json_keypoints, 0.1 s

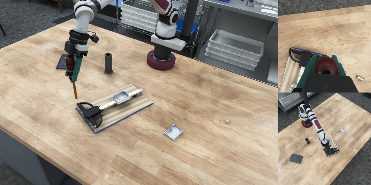R 576 -142 947, 34 -8 -94, -23 -97 0, 32. Camera 1030 378 1448, -68 -33 -66, -50 86 8
{"arm": {"points": [534.5, -132.4, 1059.2, 581.7, -116.4, 946.9, 569.6, -167.3, 946.8]}}

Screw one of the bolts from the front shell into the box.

{"arm": {"points": [520.4, -117.5, 1078.2, 563.8, -115.5, 965.9, 559.8, -135.6, 965.9]}}
